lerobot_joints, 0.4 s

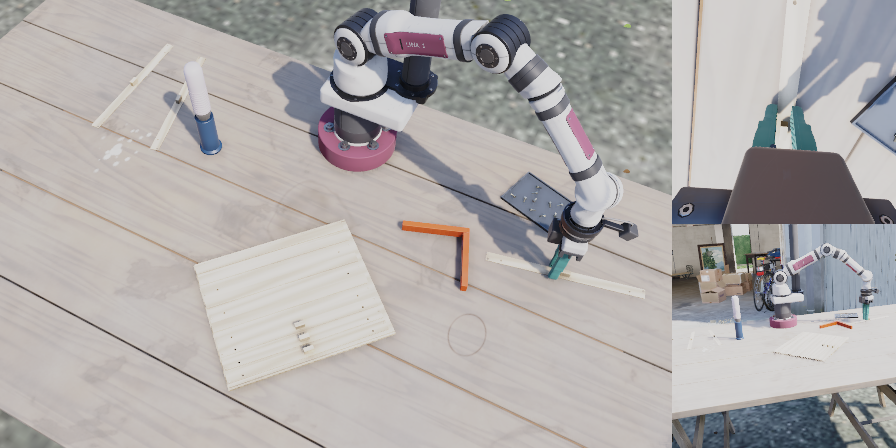R joints -75 57 75 -15 56 139, 125 480 19, 0 0 -100, -98 -20 0, 14. Camera 862 392 1091, -49 -25 -83, -46 89 0
{"j1.pos": -75.4, "j2.pos": 57.0, "j3.pos": 75.3, "j4.pos": -14.9, "j5.pos": 56.0, "j6.pos": 139.2, "grip.pos": 17}

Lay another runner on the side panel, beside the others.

{"j1.pos": -75.6, "j2.pos": 54.7, "j3.pos": 75.2, "j4.pos": -15.7, "j5.pos": 58.7, "j6.pos": 129.8, "grip.pos": 25}
